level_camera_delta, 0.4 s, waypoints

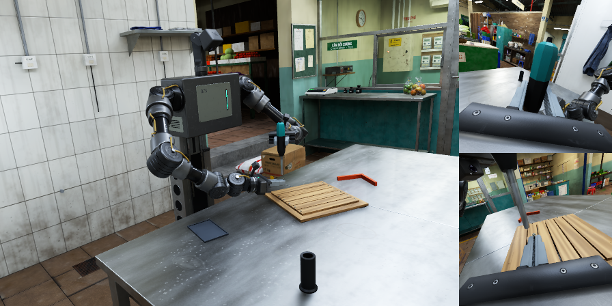R 183 494 1355, 94 14 32, 33 0 -95, 2. L 186 324 1357, -19 0 -98, -98 0 19, 32. Base. Camera 588, -2 25 97, 100 7 0

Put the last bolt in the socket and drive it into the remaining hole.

R496498506501500496501 L500504500500499500469 B500500501
